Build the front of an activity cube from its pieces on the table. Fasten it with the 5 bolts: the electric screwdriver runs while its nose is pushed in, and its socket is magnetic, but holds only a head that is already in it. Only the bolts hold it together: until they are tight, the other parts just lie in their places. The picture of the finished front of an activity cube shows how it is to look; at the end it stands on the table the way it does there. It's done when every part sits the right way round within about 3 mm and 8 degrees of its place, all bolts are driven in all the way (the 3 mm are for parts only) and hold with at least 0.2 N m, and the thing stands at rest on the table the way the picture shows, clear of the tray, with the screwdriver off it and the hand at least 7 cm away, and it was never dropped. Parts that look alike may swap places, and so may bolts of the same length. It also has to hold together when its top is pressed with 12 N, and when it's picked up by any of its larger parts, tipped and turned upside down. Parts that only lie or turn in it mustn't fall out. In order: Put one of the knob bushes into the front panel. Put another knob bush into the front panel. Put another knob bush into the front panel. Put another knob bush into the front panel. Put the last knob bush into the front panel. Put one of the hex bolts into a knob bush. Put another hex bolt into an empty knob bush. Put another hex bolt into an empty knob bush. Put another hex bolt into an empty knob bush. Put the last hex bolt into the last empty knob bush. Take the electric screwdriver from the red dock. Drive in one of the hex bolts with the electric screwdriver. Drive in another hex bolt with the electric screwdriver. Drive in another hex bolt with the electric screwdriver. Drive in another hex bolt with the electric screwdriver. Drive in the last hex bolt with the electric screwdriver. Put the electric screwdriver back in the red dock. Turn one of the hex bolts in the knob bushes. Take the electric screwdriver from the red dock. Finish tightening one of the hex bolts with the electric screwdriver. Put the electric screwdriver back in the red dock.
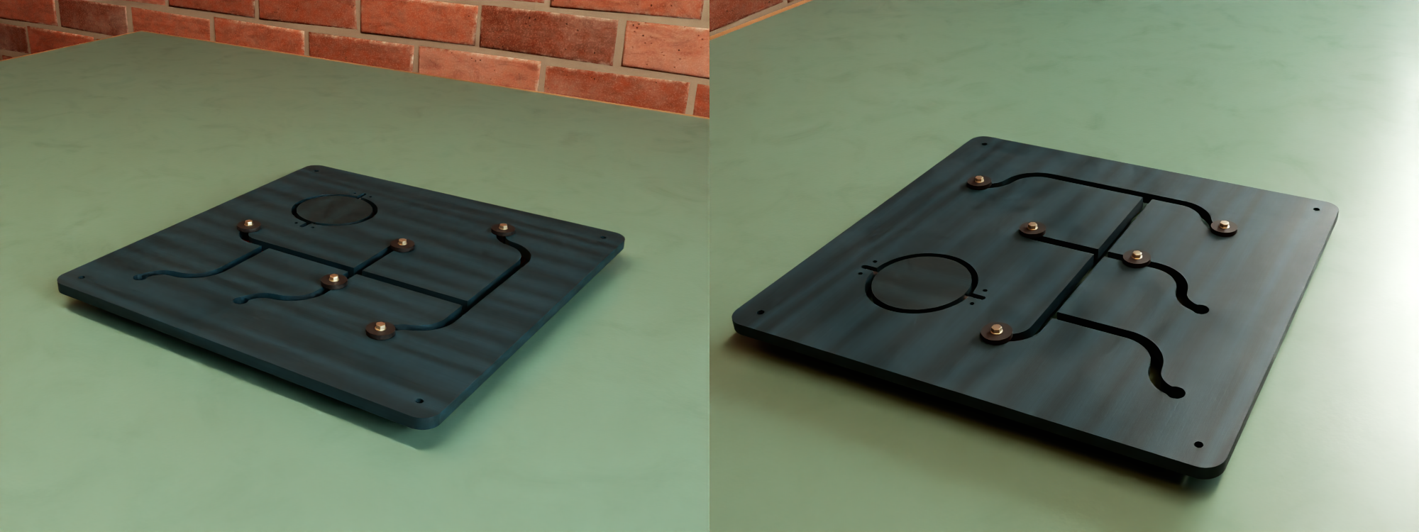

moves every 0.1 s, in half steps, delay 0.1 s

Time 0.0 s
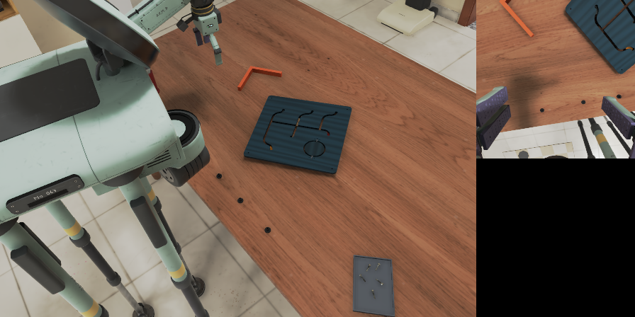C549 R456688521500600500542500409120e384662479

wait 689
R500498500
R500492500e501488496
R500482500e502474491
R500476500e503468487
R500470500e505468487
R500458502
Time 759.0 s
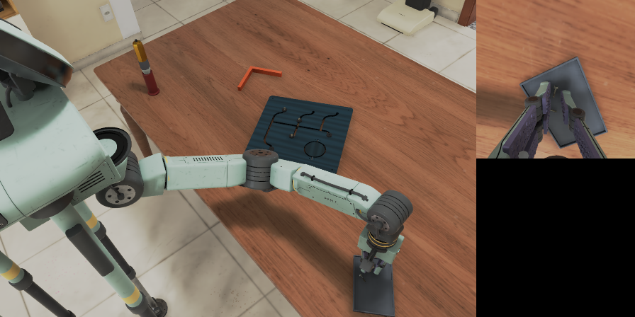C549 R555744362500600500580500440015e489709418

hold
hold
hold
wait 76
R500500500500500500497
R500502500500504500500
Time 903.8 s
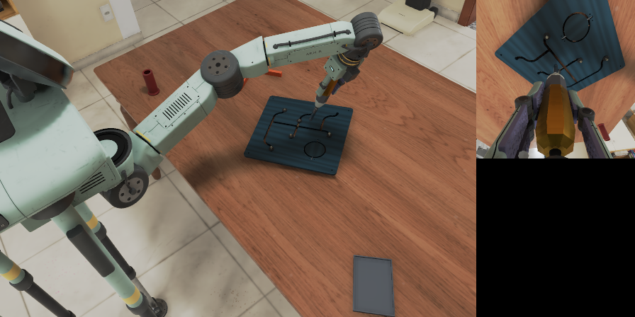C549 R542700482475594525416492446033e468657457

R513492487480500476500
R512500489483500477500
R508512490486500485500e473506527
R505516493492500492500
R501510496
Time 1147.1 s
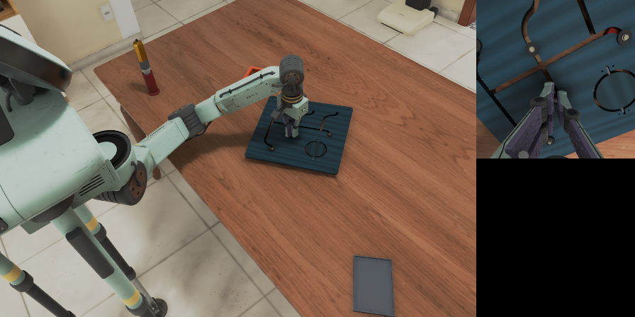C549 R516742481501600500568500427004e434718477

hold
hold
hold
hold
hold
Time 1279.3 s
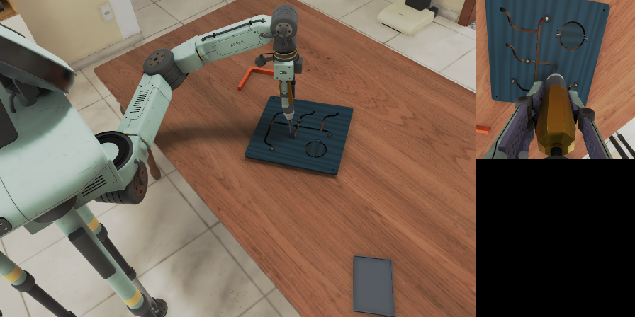C549 R511706482503600495478496403033e426673485

R463508525484500477500e411520514
R464512521486500476500
R468512520487500478500
R473510516488500484500
R482508512491500490500e465524500
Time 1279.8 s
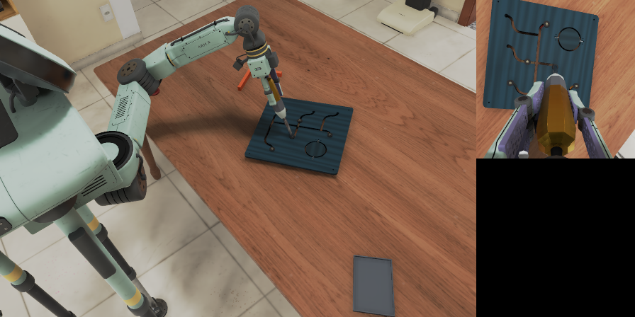C549 R501708488526595480476487404033e404682488

R487498507
R487486507
R478470513
R462456523
R444458533503500503500
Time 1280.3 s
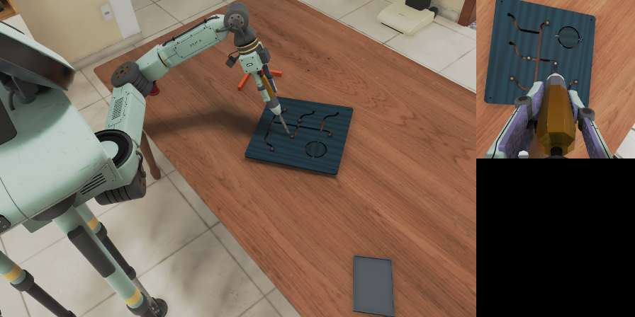C549 R496705491528594478475485404033e398683488

R431470540504500507500e459476493
R425478548504500507500e448458487
R421478551504500507500e445452484
R425476548506500507500e448446481
R426482546506500509500e454452480
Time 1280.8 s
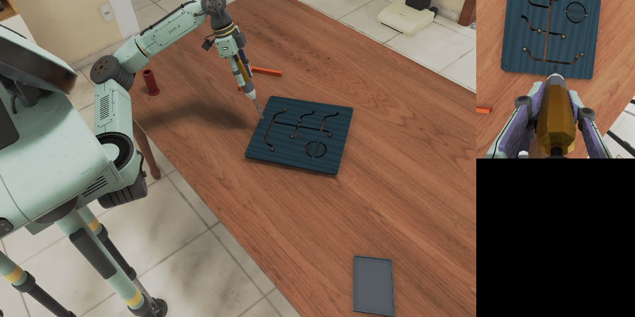C549 R475697504522596482476487404033e384672485

R425482548506500509500e458458479
R422482546504500507500e458456477
R424482544504500507500e462462478
R422482544506500509500
R424482546506500509500
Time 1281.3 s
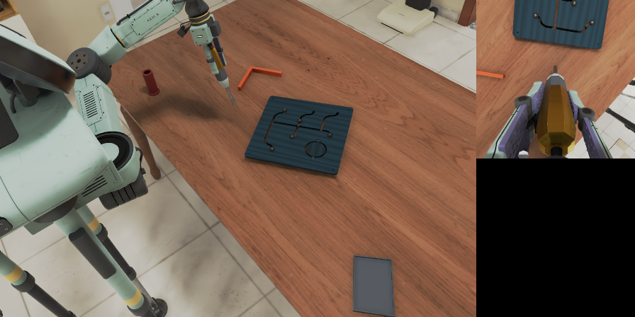C549 R457693515516598486477490403033e375663480

R424480546504500507500e478486486
R426480546504500507500
R426482544506500509500
R424482546506500509500e485486487
R423480548506500507500
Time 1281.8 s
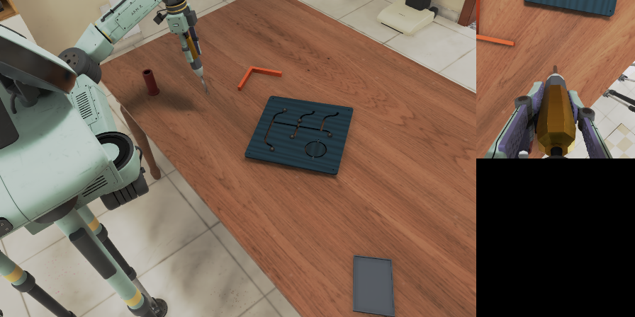C549 R437689528508599490478492403033e370660477

R423480550504498507500e494484491
R425482550506498509500
R425484548506500509500
R426484546506500509500e501486494
R425486548506500509500
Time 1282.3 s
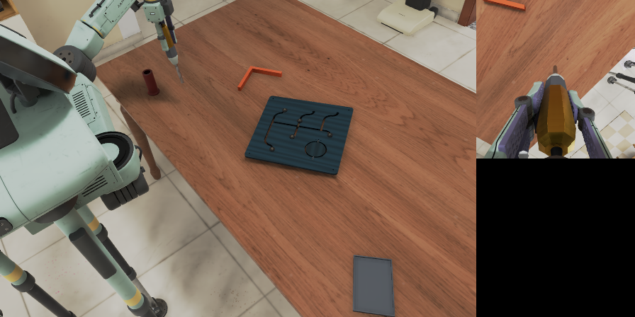C549 R417685541501600494478495402033e368657475

R425484548506500509500
R425486548504500509500
R428486545504500509500e517486502
R432492544506500507500
R434498542506500507500
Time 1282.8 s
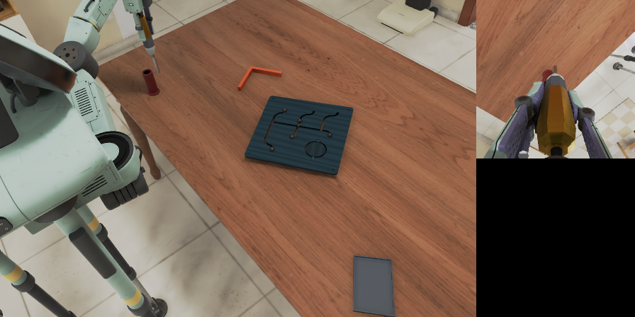C549 R397681553494600498479497402033e371654475

R448512534506502507500
R467522524
R482520512503500503500
hold
hold
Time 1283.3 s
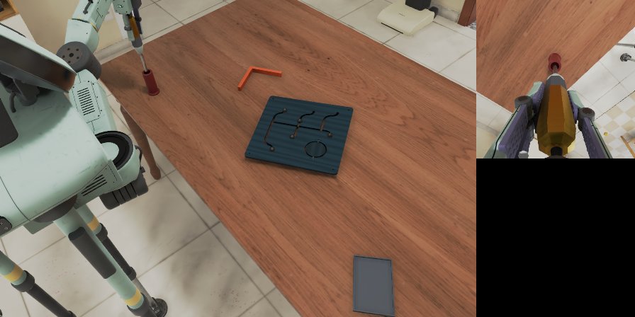C549 R386686560490599501479499402033e372656477

hold
hold
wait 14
R500508500
R500524500
R500538502e485516497
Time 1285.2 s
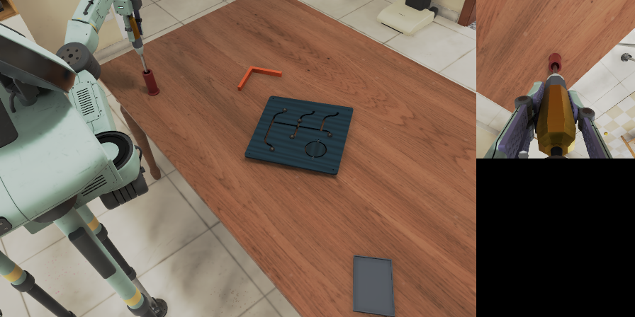C549 R387688560490599501479499402033e370657477

R500546502
R500552500
R502552500
R502548500e483522498
R500542500
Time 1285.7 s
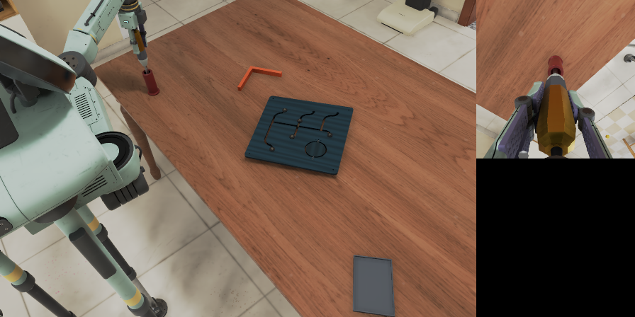C549 R387702560490599502479499402033e365664476

R500532498
R502526498
R502516498
hold
hold
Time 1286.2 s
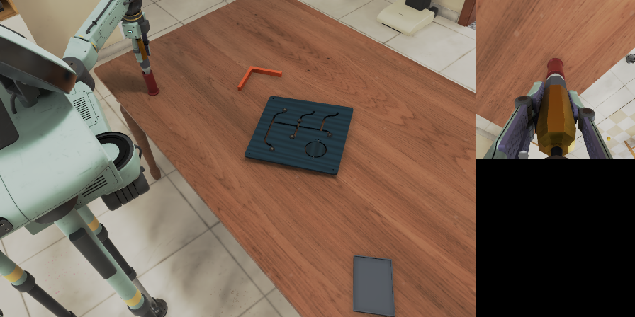C549 R387708560490599501479499402033e363667476

R500498500500500498500
hold
hold
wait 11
R500500500
hold
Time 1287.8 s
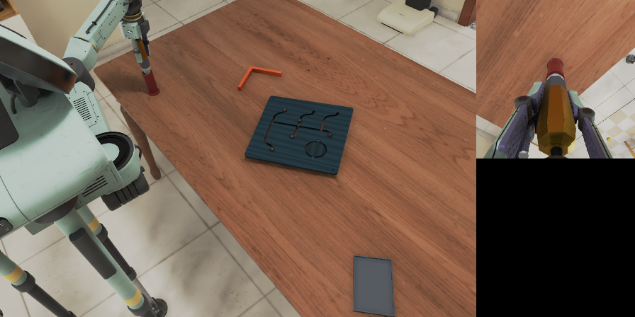C549 R387708560490600501479499402033e363667476

R502502500
R502502500
hold
hold
R502502500
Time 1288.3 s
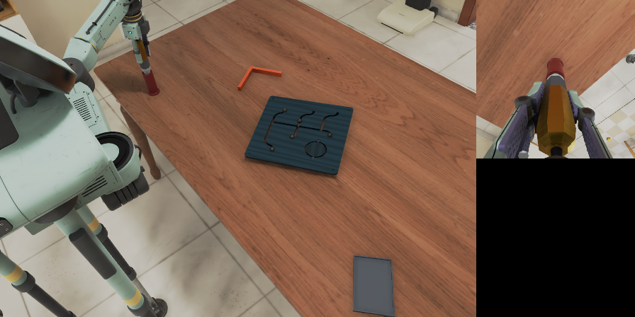C549 R387709560490599501479499402033e363667476

hold
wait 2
R502500500
R502502500
hold
hold
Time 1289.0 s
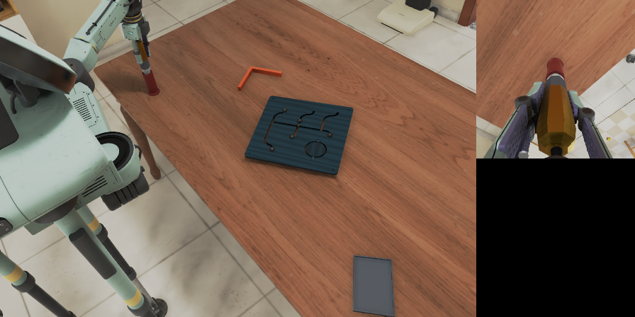C549 R387710560490599501479499402033e363668476

hold
hold
Re511580520
hold
hold
hold
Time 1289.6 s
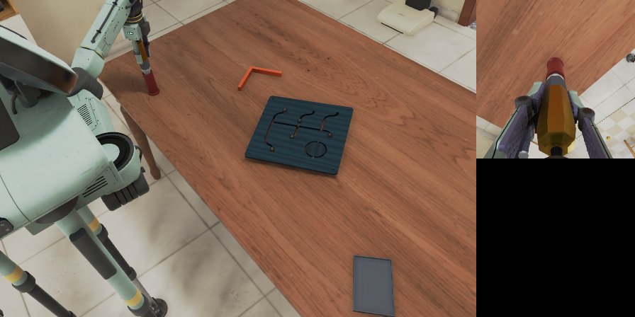C549 R387710560489599501479499402033e364677478

hold
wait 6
R504498499
R504500499500500498519
hold
R506496499e500486498
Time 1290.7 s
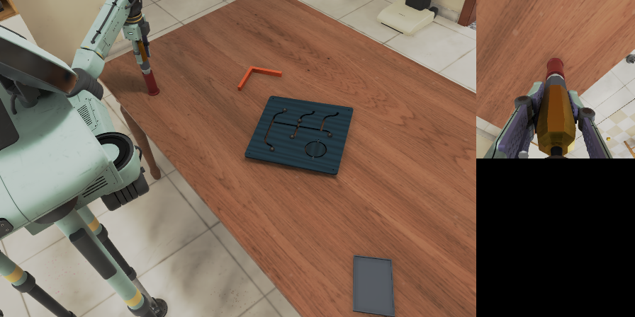C549 R387710560490599501479499402040e364678478

R516486496e501472496
R531474491e506464499
R553466488e514456499
R568462484e523448501
R582464483e533446501
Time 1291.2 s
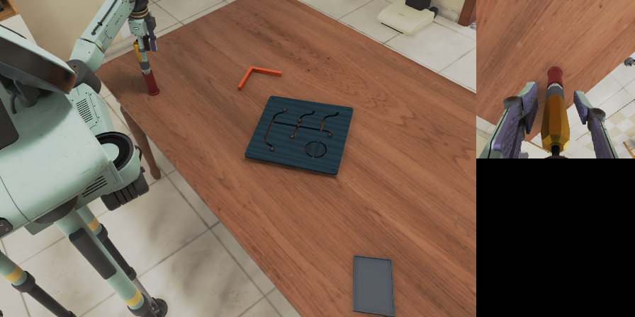C549 R395704558490600501479499402052e365671478

R587468486
R575476487
R551484490e524486507
R525490494
hold
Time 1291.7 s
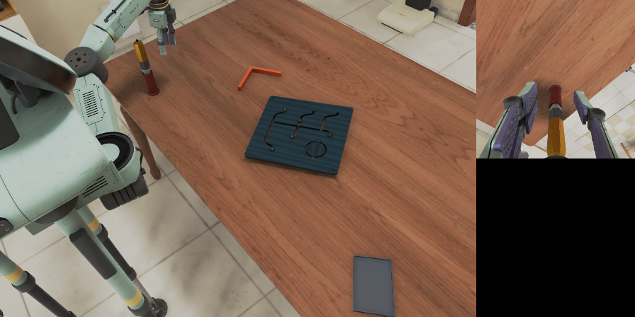C549 R414697554490600501479499402053e374661479

hold
hold
R500500500
hold
hold
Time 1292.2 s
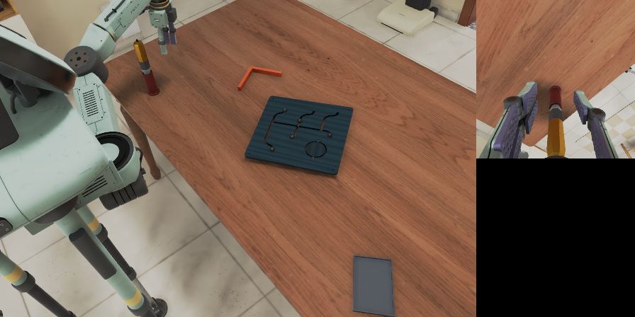C549 R414697554491600501479499402053e374661479

hold
hold
hold
hold
hold
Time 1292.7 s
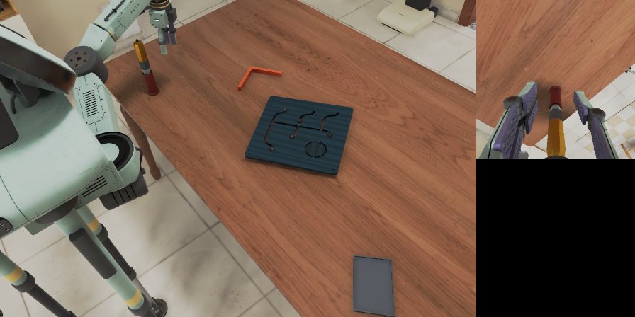C549 R414697554491600501479499402052e374661479

done
